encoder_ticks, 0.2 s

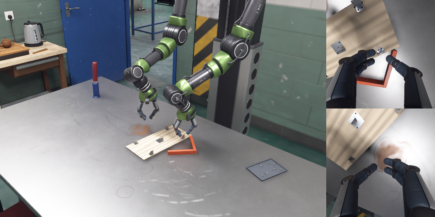R joints -3 7 68 29 -101 44, 443 -150 89, 5 2 -100, 73 -69 2, 14, tips 0 -16 145, 12 15 146, -12 15 146. L joints -27 15 49 1 -104 -13, 388 42 52, -9 -13 -99, -80 59 -1, 24, tips 0 21 146, 12 -20 147, -12 -20 147. Torso joints 827. Base. Camera 1408 800 836, -67 -59 -46, -67 75 2
2016,2124,2823,2376,901,2549,14,0,-16,145,12,15,146,-12,15,146,1746,2224,2601,2054,860,1895,24,0,21,146,12,-20,147,-12,-20,147,827,0,0,2048

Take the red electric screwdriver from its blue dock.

2067,2093,2892,2387,876,2583,19,0,-19,145,12,17,146,-12,18,146,1746,2210,2642,2055,833,1896,25,0,22,146,12,-20,147,-12,-20,146,827,0,0,2048
